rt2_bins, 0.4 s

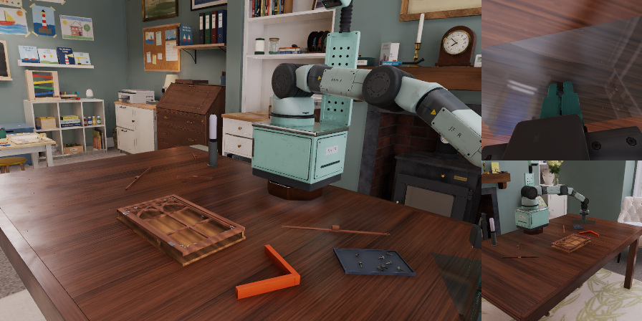R 203 603 19, 0 0 -100, -90 -44 0, 7. Camera 949 649 395, -70 -67 -25, -70 71 3

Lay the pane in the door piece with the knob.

0 138 108 165 128 128 132 255
